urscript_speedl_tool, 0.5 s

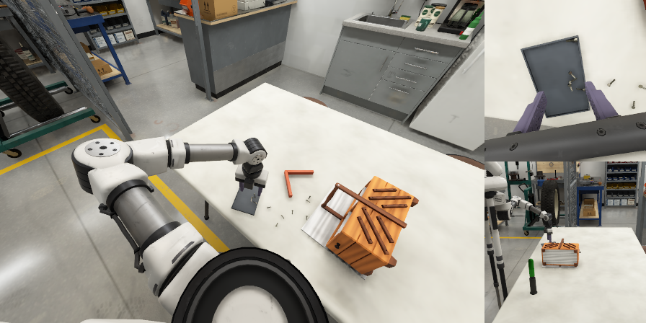R 34 626 391, 0 100 1, 95 0 -30, 60. Base. Head 5 49. Camera 681, 0 76 65, 100 0 0

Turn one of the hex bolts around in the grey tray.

speedl(in_tool([-0.010, 0.014, -0.005, 0.00, 0.00, -0.42]), a=5)
rq_move(130)
set_base([0.000, 0.000, 0.000])
set_head([0.00, 0.00])
